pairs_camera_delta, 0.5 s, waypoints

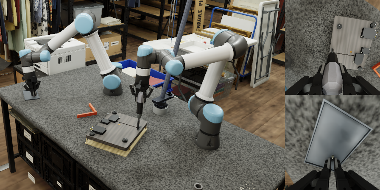R -753 -16 2137, 11 95 28, 63 -29 72, 8. L -10 22 1694, -8 90 42, -97 -17 18, 32. Camera 1032, 9 -89 -44

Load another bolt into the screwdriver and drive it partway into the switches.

R: position x=+0 y=+0 z=+0 rotation rx=-0.2 ry=+0.2 rz=-0.1 grip=+1 | L: position x=-2 y=-1 z=+2 rotation rx=+0.0 ry=+0.0 rz=-0.1 grip=-10
